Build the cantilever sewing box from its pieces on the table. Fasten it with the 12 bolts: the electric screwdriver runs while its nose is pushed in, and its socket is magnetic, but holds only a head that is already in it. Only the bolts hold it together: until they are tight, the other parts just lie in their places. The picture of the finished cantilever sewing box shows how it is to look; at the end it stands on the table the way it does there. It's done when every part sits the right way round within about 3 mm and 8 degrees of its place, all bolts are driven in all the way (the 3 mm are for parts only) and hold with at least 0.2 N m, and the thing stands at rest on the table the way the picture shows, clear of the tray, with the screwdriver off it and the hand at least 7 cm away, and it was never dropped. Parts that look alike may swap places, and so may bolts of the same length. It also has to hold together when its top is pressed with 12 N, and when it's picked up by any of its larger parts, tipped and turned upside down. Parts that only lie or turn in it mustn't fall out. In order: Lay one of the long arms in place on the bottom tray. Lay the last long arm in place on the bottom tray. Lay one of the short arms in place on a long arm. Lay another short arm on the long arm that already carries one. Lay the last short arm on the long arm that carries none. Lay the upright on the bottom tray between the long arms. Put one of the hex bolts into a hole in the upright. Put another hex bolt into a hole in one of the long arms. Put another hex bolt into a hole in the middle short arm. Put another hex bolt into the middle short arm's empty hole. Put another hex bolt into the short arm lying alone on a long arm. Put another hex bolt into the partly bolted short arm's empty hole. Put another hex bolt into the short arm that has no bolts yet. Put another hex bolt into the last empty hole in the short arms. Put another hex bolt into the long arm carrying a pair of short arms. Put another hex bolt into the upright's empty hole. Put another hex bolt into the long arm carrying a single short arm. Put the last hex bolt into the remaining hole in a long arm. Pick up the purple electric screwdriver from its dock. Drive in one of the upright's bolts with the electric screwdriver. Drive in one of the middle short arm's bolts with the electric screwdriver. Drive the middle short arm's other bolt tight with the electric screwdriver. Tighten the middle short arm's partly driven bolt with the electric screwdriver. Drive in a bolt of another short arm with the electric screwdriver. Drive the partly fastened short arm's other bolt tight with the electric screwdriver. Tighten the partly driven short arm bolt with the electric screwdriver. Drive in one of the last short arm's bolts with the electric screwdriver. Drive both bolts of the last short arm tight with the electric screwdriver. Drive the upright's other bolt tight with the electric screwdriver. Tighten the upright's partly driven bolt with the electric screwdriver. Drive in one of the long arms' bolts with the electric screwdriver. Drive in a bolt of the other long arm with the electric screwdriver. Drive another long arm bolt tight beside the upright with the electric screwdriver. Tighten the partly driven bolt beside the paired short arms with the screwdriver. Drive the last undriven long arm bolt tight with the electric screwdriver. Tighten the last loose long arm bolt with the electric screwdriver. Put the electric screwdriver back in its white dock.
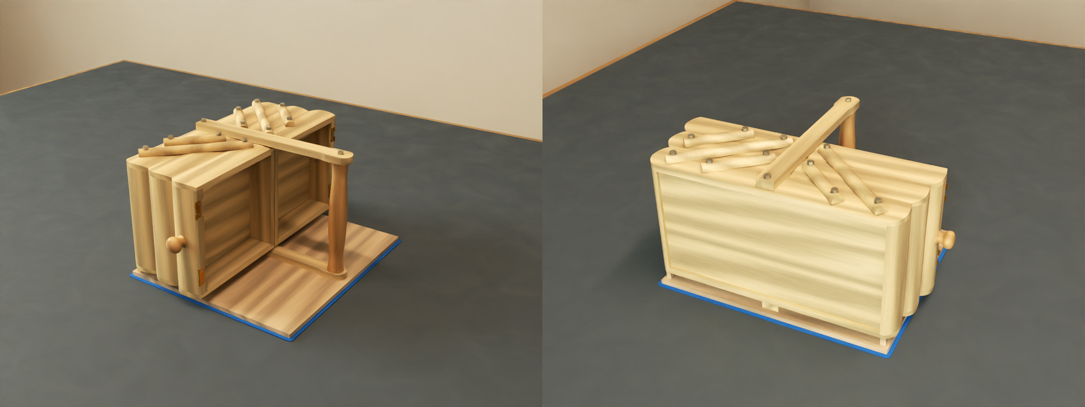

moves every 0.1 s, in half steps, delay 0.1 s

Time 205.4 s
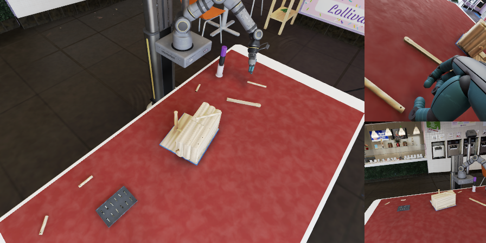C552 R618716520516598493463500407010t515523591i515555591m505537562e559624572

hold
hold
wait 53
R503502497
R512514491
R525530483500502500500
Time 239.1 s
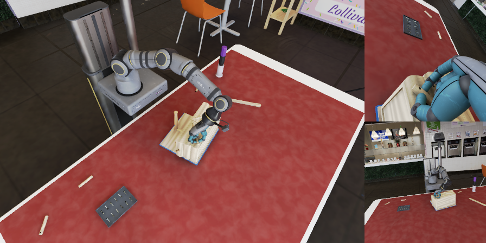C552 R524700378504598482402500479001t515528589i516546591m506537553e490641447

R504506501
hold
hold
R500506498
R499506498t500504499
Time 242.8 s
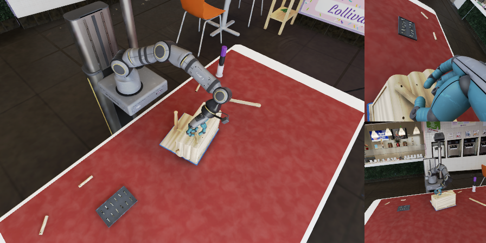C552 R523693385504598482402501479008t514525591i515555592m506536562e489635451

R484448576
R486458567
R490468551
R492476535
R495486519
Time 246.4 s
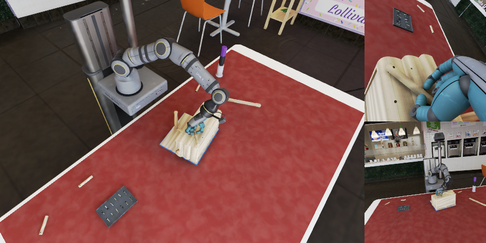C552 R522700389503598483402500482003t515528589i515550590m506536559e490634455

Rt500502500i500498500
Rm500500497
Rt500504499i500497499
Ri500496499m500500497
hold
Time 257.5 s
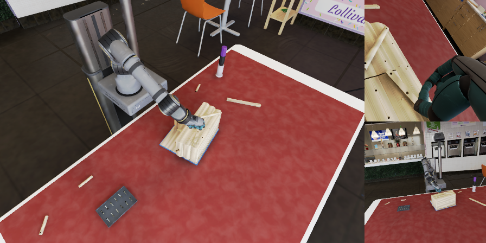C552 R523689389501599514600500491000t515535589i516544590m506537553e442614431

Rt500503499
hold
hold
Rt501504498
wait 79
Rt500502499i500498499
Rt500496501i499505501m500500503
Rt499487502i498514502m500499504
Rt499483501i498517501m499499508
Rt499486501m499500505
Rt500491501m500500505
Rt500497500m500500503
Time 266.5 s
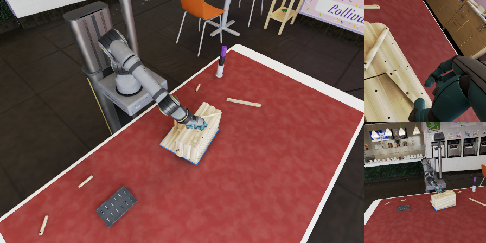C552 R523689389501599514600500491015t514520591i514559591m505536559e442614431

hold
hold
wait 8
R502506500502506500500
R504522499502518499500
R508538500504526499500
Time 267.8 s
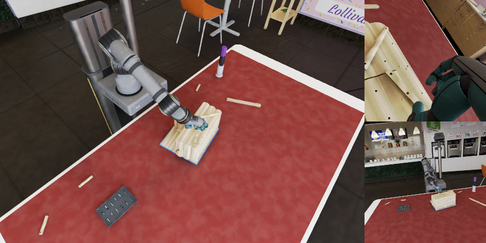C552 R523690389501599515599500489019t514518591i514561591m505536562e442614431

R506546499504526499500
R504546499504520499500
R500540500502512499500
R498528500
R494514501
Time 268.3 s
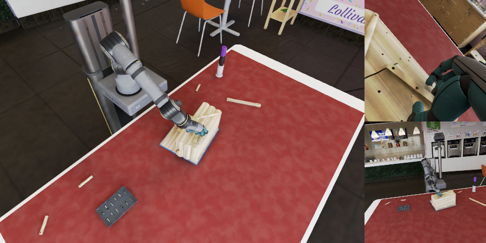C552 R524699389505598517596500473019t514517591i514561591m505536562e443615430

R491504502
R489498504
R489496504t500499500
R489496504
R489496504
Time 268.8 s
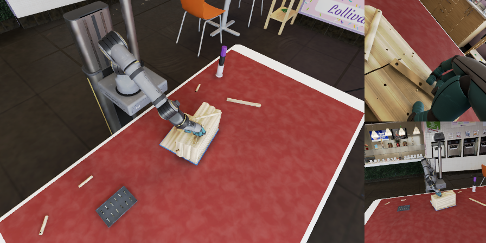C552 R522700390505598517596500473019t514517591i514561591m505536562e442615430

R489494502
R489496502
R489496504
R489492504
R489478502
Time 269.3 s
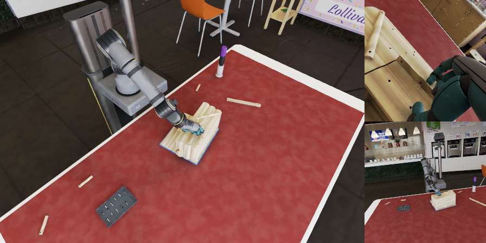C552 R520699391505598517596500473020t514517591i514562591m505536562e440614431

R494462490
R499448471
R501440453t501505500i501495500
R499440442
R499444444i500495500
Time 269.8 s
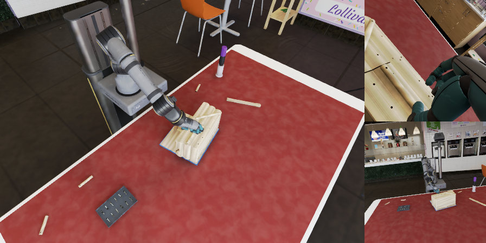C552 R519689385505598517596500473017t514519591i514559591m505536562e440612433

R497456454
R497468469t500502500
R498484483t499498500
Rt500500499i501496499m500500499
Rt500503498i501494498m500500497
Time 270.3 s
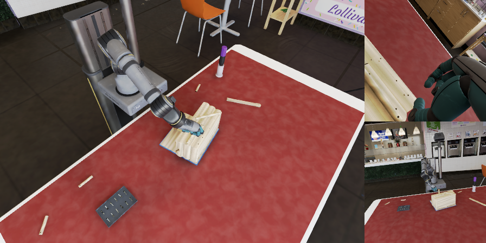C552 R518681377505598517596500473012t514522591i514556591m505536562e441614431

Rt500505498i501494498
Rt500501501i499502501m500500501
Rm500500502
hold
Rt500499500
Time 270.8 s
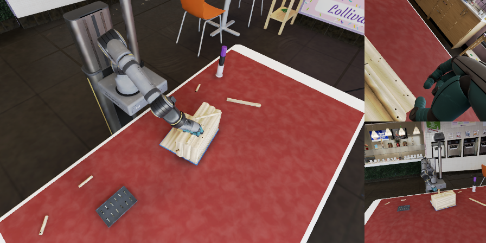C552 R518681377505598517596500473009t514524591i515554591m505536562e441614431

Ri500501500
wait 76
R500502500500502500500
R502512509500508500500
R505524522500516500500
R510540537500524500500
R511550548500530500500
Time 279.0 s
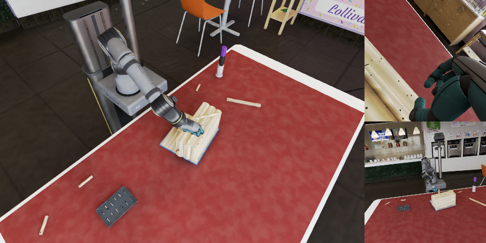C552 R519684380506598517594500467010t514523590i515556592m505536562e441613432

R511558550500532500500
R510560544500528502500
R506554528500520502500
R503546515
R501528504500504500500
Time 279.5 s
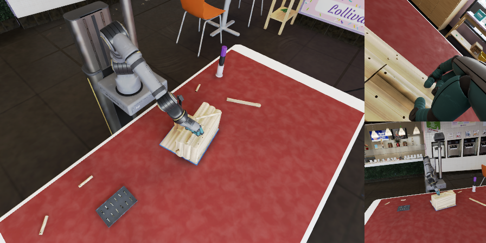C552 R521697389509598515586500448010t514523590i515556592m505536562e443610437

hold
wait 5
R500500500
R500502500
R500504500
R500506500
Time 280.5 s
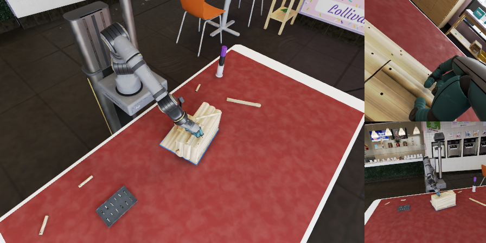C552 R521700389509598515585500448010t514523590i515556592m505536562e444610436

R500506500
R500506500
hold
R500504498t500501500i500499500
hold
R499504498t500503499i500497499m500500499
Rm500500497
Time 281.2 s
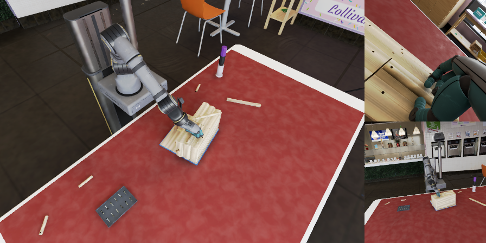C552 R521701389509598515585500448010t514523590i515555591m505536562e444611435

hold
R498504500m500500497
Rm500500497
Rt500501501i500498500
R500504500m500500498
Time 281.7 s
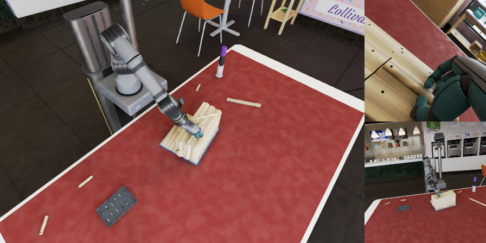C552 R521701389509598515585500448006t514526589i515553590m505536558e444611435

Rt500501500i500498500m500501498
Rt500501500
hold
Ri500499500
Rt500501501
Ri500499500
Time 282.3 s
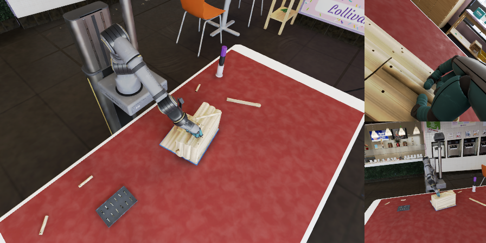C552 R521701389509598515585500448003t514528588i515551590m505537555e444611435

hold
Rt500501501
Ri500499500
hold
Rt500501500
Ri500499500
Rt500502500
R500494500i500499500
R502478500i500498500
R502466500t501503500i501497500m500500499
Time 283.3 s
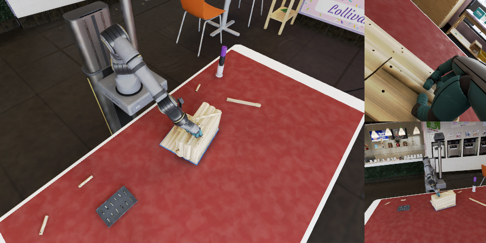C552 R521701389509598515585500448002t514529589i515550590m505537555e444611435

R500462500t501504499i501496499
R500472500m500500498
R500484498t500505498i500495498
hold
hold
